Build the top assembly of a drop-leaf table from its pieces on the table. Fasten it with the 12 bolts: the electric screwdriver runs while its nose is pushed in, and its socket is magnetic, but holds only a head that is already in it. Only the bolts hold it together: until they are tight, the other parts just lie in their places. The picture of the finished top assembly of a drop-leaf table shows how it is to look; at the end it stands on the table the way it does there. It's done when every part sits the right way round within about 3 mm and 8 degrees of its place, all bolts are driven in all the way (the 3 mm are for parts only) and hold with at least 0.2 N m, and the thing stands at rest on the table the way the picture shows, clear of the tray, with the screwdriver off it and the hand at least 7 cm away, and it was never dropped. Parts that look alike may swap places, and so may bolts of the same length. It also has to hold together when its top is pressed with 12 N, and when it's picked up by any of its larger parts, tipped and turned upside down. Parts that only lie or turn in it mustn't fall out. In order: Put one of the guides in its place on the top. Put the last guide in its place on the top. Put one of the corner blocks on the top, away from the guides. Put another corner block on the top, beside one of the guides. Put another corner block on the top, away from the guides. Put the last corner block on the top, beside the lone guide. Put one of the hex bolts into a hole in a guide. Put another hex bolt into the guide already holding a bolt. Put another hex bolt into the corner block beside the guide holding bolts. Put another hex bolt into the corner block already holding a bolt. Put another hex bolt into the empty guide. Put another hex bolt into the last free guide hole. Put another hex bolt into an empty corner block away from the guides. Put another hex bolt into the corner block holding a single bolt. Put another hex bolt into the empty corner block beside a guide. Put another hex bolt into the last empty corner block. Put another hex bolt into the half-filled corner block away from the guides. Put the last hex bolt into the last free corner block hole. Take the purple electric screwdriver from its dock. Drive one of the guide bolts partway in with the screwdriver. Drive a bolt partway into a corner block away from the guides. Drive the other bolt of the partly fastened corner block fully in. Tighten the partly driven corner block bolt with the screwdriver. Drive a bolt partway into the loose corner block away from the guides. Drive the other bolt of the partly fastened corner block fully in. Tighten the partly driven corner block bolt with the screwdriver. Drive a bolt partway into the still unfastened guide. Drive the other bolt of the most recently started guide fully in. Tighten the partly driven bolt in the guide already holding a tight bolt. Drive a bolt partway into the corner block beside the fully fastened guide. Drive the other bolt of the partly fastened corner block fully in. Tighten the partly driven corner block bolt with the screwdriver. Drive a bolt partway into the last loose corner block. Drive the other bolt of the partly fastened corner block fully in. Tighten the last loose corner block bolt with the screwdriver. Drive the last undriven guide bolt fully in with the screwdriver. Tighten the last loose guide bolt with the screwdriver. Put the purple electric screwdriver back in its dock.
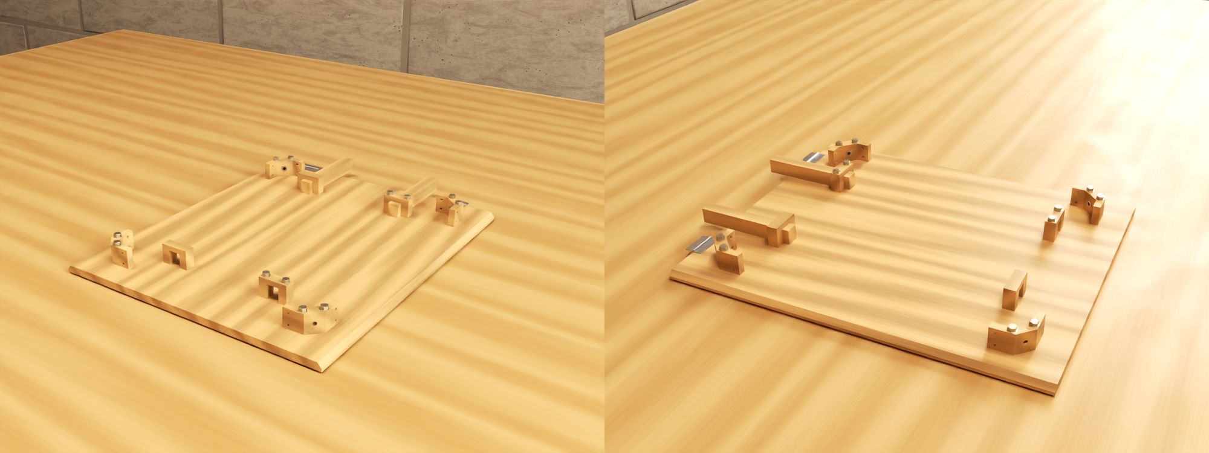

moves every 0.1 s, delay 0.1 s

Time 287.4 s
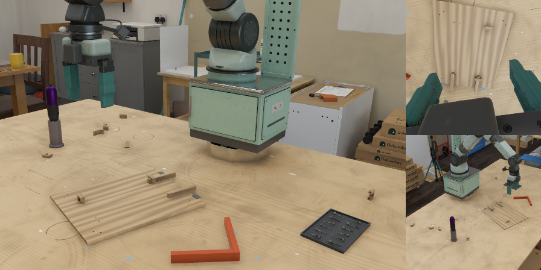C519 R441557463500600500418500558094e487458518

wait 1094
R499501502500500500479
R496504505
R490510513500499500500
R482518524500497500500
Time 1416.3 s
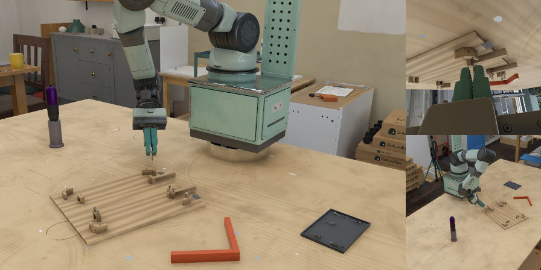C519 R468607515511573432597505522006e459495511

R501509490
R500508496500499501500
R500505499500500501500
hold
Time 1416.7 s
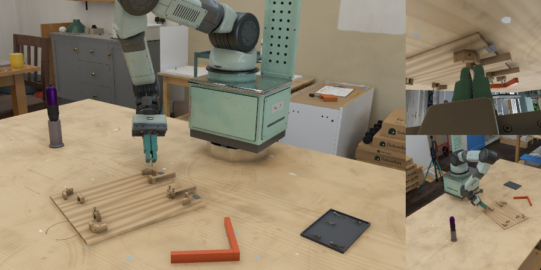C519 R468611511512573433597507525006e460498508

hold
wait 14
R500501501
hold
R500501500
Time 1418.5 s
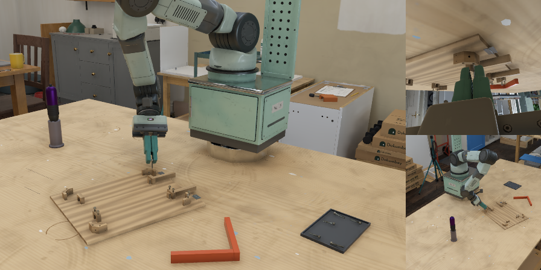C519 R468611511511573432597508524006e460499508

R500502499
R500502500
hold
R500501500
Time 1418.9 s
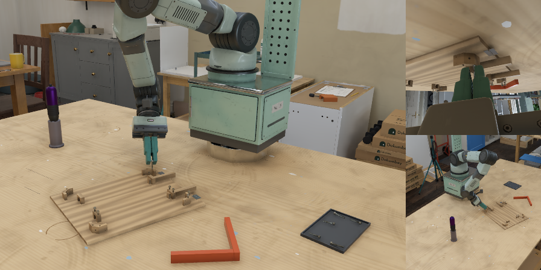C519 R468612511511573432597508525006e460500508

R500502500
R500502500
hold
R500501500
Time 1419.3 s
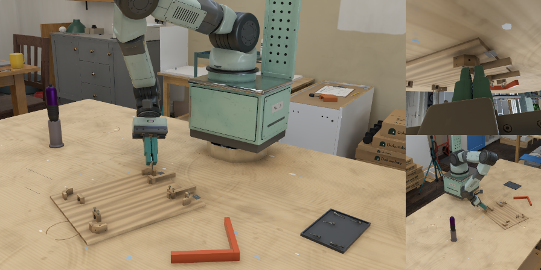C519 R468612511511573432597508525006e459500508

R500502500
hold
R500501500
R500501500
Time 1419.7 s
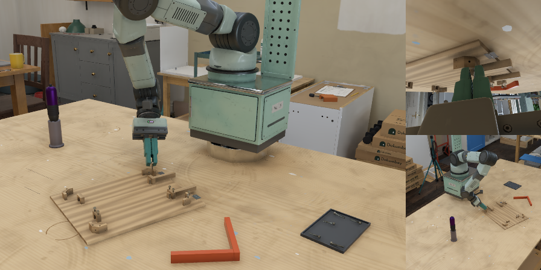C519 R468613511511573432597508524006e459501508

hold
hold
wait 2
Re483485529
hold
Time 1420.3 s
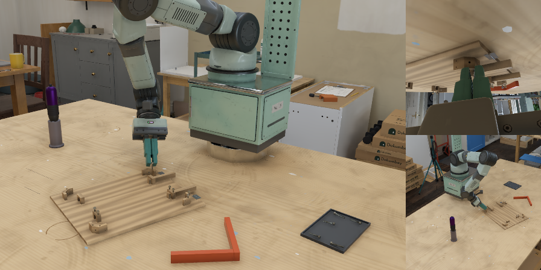C519 R468613511512573433597507525006e459501508

hold
hold
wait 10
R500501500
hold
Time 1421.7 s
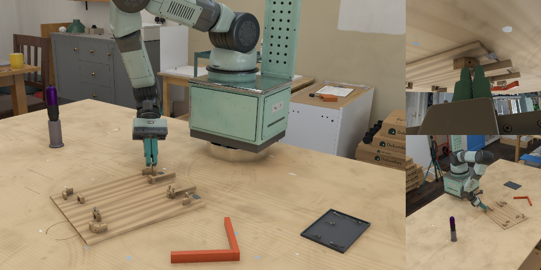C519 R468613511511573432597508525006e455497515

R500502500
hold
R500502500
R499502500
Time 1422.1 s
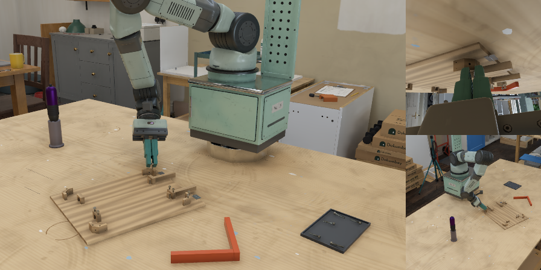C519 R468614511511573432597508525006e455498515

hold
R500501500500500500514
R500501500500500500504
hold
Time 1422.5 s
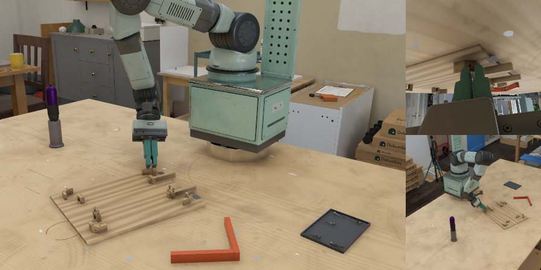C519 R468614511511573432597508525006e454499515

R500500500
hold
hold
hold
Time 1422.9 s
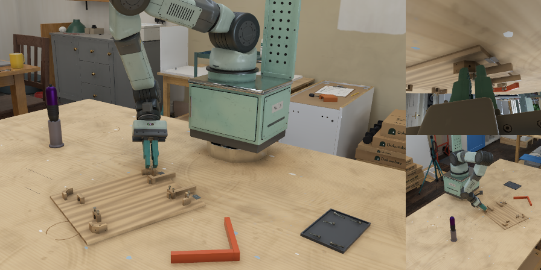C519 R468615511511573432597508525010e454499515

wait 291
R500497500
R500492500
R503484493501499500505
R507475481503498501500
R512475467507497502500
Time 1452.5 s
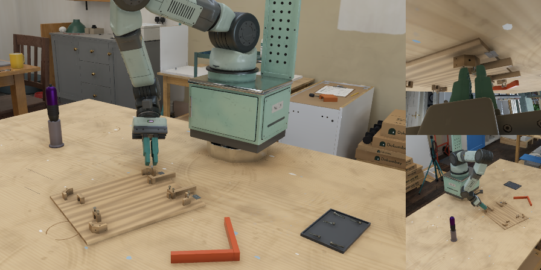C519 R468611511512573433597507525010e456495515

R515484458511495503500
R521493454514493503500
R528496456515493504500
R536497461515493505500
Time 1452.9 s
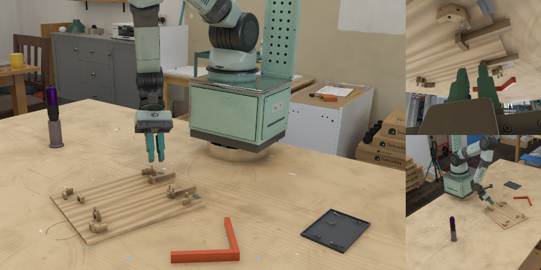C519 R474604495513582444594507532015e476478505

R541499468514493506500
R546499474514493506503
R550498480515492506500
R550498485514493506494
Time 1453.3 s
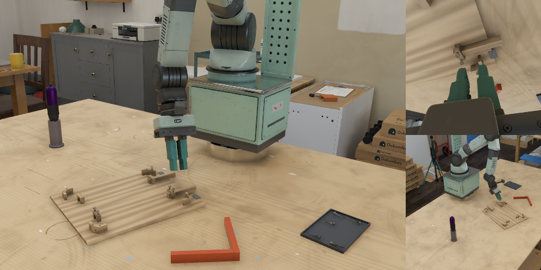C519 R491604481511593464590506543018e501469499

R552498487514492507500
R552499490514492507500
R551498489513493508500
R550497487513493508500
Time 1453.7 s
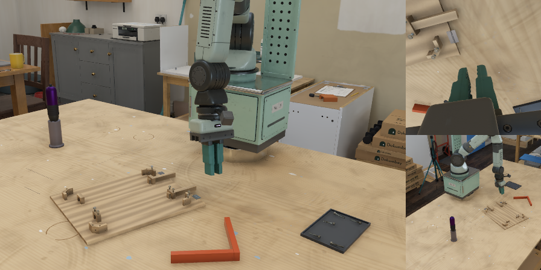C519 R512603475505599485584504554012e514465499

R549497486513492508500e494514489
R548498486512492508500
R552499485512492509500
R549499483512493510500
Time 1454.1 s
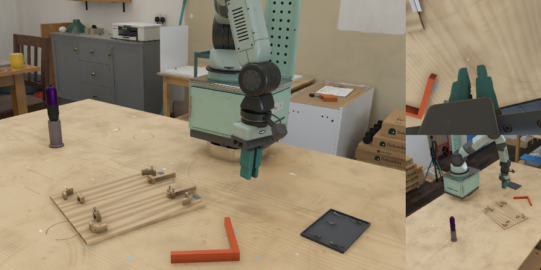C519 R532602469494600502577503563012e514470495

R548499481512492510500
R547499480511492510500
R548500478511492510500
R545505479510493510500
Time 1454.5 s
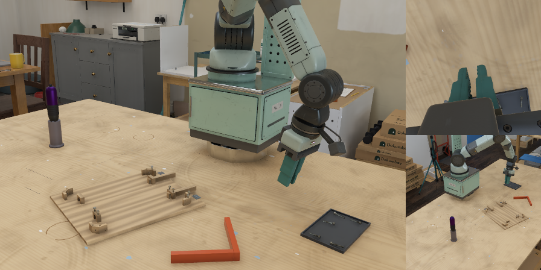C519 R552601461479596517570502572012e526482486

R544512479510492511500
R536518482509493510500
R525524487507494509500
R512523492505496506500
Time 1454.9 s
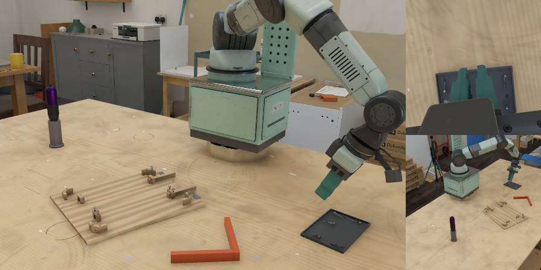C519 R570605453463589528562500579012e545502480

R505516496502497504500
R501508498
hold
hold
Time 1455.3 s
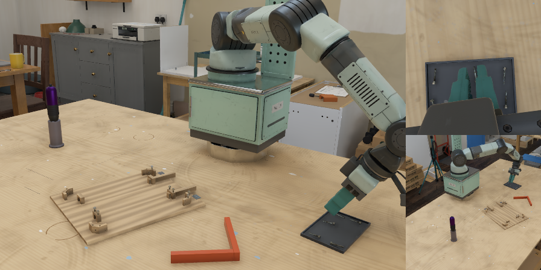C519 R574612451456585531558500581012e553514479

hold
hold
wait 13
R500502499502500501500
R501504499504500504500
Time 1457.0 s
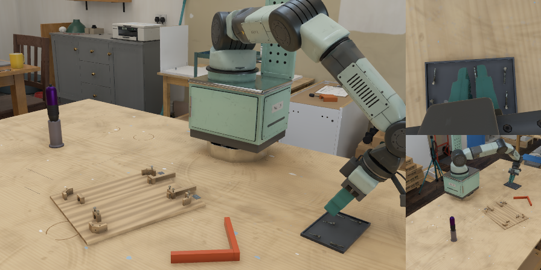C519 R574612450457585530558501581012e552514479

R502508499506500508500
R502511499507500511500
R500512500506500509500
R500510501503499505500
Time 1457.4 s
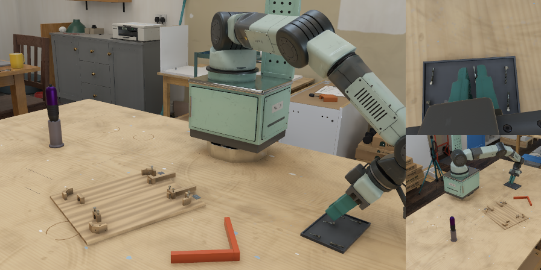C519 R574615450449578537558500581012e559526480

R500506500
R500503500
R499501500
hold
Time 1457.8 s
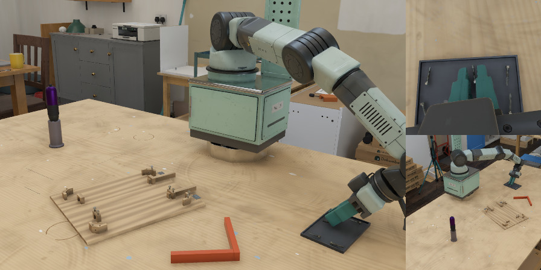C519 R574618450445574538558500582012e562532482

hold
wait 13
R500501500
hold
R500501500
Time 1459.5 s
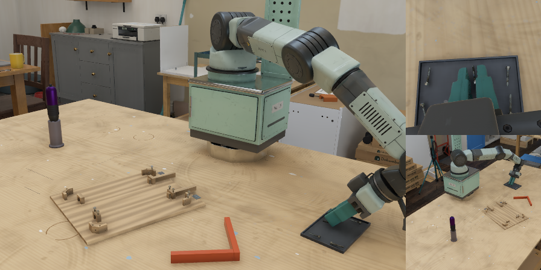C519 R574618450445574538558500582012e562532482

R500501500
hold
R500501500
R500501500
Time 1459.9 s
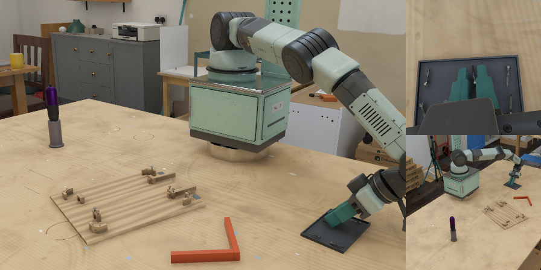C519 R574619450445574538558500582012e562532482

R500502500
hold
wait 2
R500501500500500500488
hold
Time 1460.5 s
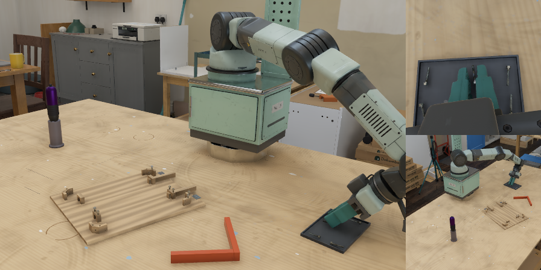C519 R574619450445574538558500582012e562533482

hold
hold
hold
hold
hold
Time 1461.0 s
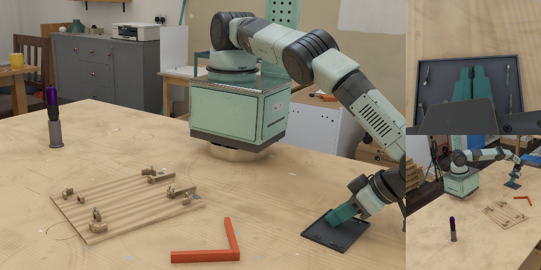C519 R574619450445574538558500582006e562533482

hold
hold
Re489510496
Re489510496
Re489510496
hold
hold
hold
hold
hold
hold
hold
hold
hold
hold
hold
hold
hold
hold
hold
hold
hold
hold
hold
hold
hold
hold
hold
hold
hold
hold
hold
hold
hold
R500501500
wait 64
R500500500
R500494500
R498485501500501499500
R490473505499501498500
R480466512497502495500
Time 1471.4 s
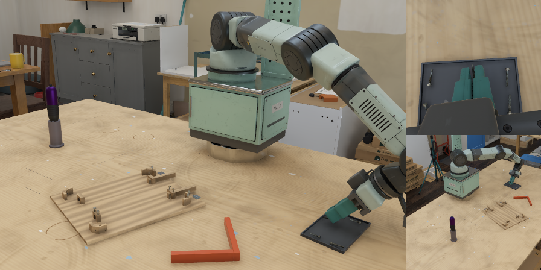C519 R573615450446575539558500581006e561530481

R469470517494504491500
R461476521492506489500
R458484524491506488500
R457487525490506487500
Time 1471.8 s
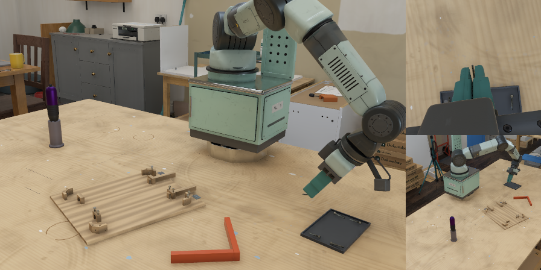C519 R560604458457584533562500578006e543503479

R454489525489507486500e447445520
R454491525489507486500
R453493525489506487500
R453495526489506488500
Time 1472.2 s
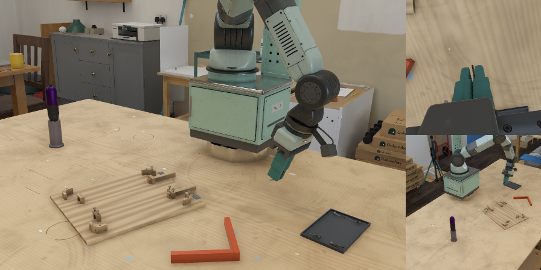C519 R542600468477595522569500573006e522481487

R454496526488506488500
R454497525488506488500
R455498526488506489500
R454499527487507489500
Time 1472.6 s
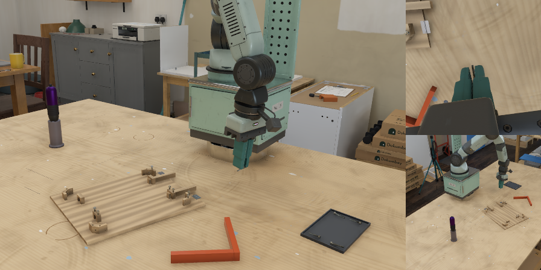C519 R523598479495600506575500566006e505467499

R456500526488506489500
R458500526488506489500e506489510
R458500525487506490500
R455499525485506491500e480503505
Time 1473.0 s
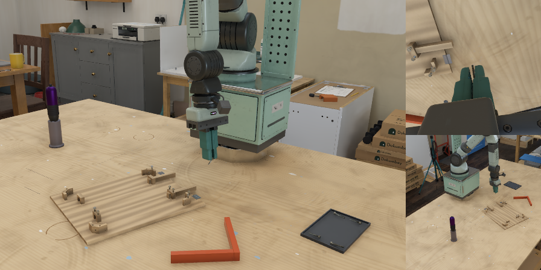C519 R505598491510599488580499560006e501460508

R453501526486506491500
R452502526486507491500
R454504526486506491500
R453506527485507491500
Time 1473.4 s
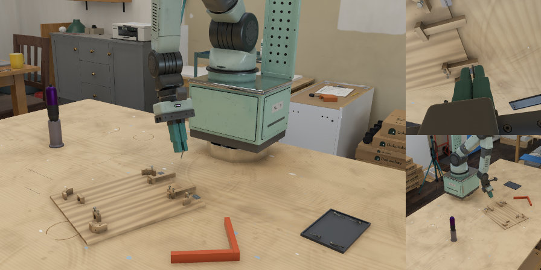C519 R486599501520592468585500552006e487463513

R454508528484507491500
R457509527485506492500
R462512525486505493500
R471515519489504494500
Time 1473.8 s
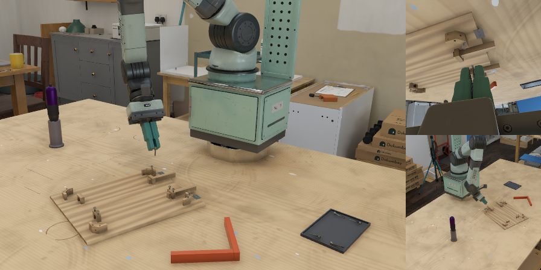C519 R468602513527580447589500545006e462474525

R483514511493503497500
R492510504496502499500
R498505501
R499502500
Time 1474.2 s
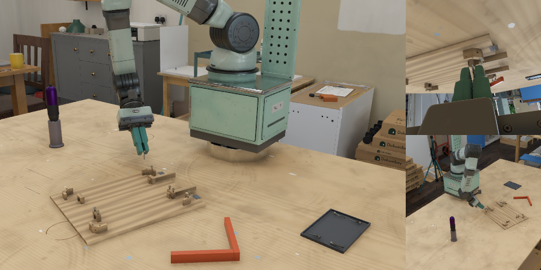C519 R462607517528573438591500541006e451484534

hold
hold
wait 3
R501500500500500499500
hold
